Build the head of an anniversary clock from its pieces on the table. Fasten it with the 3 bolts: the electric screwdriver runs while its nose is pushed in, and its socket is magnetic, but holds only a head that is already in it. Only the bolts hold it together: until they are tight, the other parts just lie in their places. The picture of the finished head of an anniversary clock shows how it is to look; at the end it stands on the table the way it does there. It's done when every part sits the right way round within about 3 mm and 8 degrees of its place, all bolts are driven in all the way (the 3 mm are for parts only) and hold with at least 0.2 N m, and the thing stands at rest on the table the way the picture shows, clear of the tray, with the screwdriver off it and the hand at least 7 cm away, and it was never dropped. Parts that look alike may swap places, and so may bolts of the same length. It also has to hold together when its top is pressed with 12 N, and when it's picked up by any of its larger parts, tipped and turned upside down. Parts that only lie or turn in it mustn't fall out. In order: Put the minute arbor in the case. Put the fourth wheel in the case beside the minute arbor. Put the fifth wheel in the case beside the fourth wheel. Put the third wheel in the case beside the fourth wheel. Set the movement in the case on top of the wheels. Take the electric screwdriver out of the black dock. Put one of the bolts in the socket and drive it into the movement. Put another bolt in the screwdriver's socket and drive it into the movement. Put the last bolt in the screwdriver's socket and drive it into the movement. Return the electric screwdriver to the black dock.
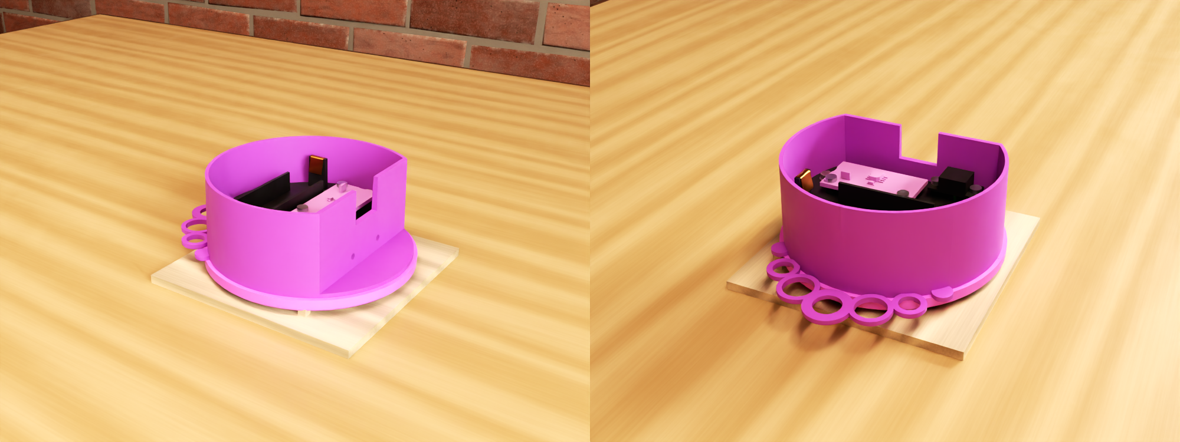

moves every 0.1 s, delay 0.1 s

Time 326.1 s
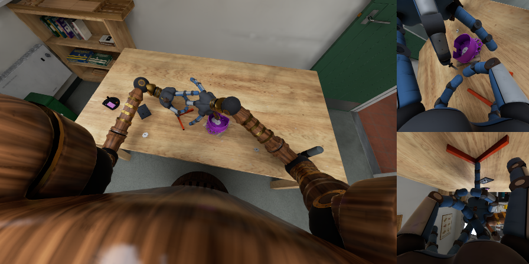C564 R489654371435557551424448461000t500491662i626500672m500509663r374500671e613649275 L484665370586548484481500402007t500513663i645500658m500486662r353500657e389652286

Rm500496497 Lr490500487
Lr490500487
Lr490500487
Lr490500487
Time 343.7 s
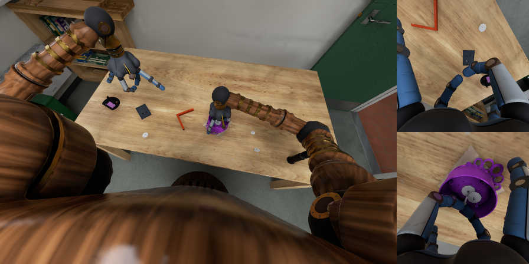C564 R536681363514597519422500562000t500491662i627500671m501509663r374500671e620619307 L419628376500600499482499402007t500513663i646500657m500486662r356500660e346582306

R501478500e506469518
R502482500e506472515
R502488500
R501493499
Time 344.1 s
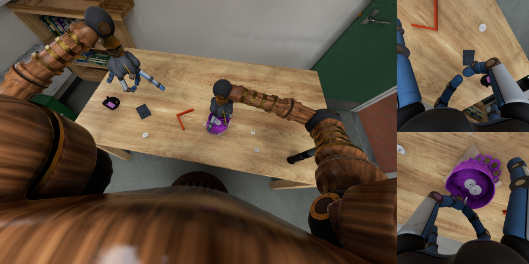C565 R536672363515597519422500562000t500491662i627500671m501509663r374500671e623609312 L419628376500600499482499402007t500513663i646500657m500486662r356500660e346582306

R500496499
hold
Rm499496497
hold
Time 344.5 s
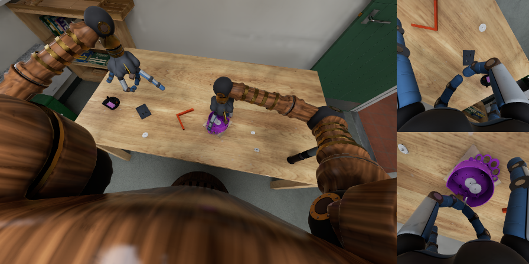C564 R536671363514597519422500562000t500491662i627500671m501509663r374500671e622608313 L419628376500600499482499402007t500513663i646500657m500486662r356500660e346582306

hold
hold
hold
hold
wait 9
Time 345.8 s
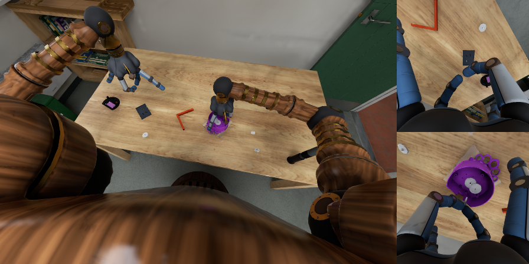C565 R536671363514597519422500562000t500491662i627500671m500509663r374500671e622608313 L419628376500600499482499402007t500513663i646500657m500486662r356500660e346582306

hold
hold
hold
Rt500502499
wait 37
R501501499
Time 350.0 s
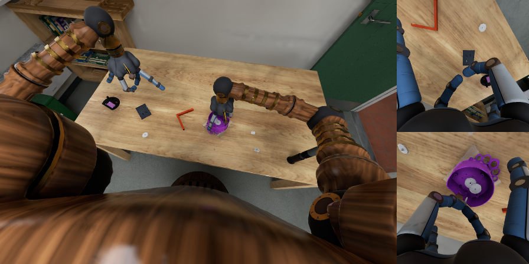C565 R536671363514597519422500562000t500491663i627500671m500509663r374500671e622608313 L419628376500600499482499402007t500513663i646500657m500486662r356500660e346582306

R501504498
R500509497499500500500
R500515497499500501500
R500519497e499507496
